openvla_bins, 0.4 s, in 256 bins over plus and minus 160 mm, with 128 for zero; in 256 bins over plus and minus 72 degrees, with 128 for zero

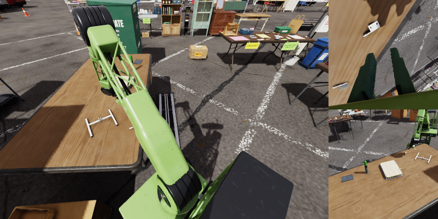R -261 -30 1048, 57 53 63, 51 -83 23, 26. Base. Camera 790, 0 -71 -71

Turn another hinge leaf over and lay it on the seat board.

131 132 135 115 113 75 65 128 128 128
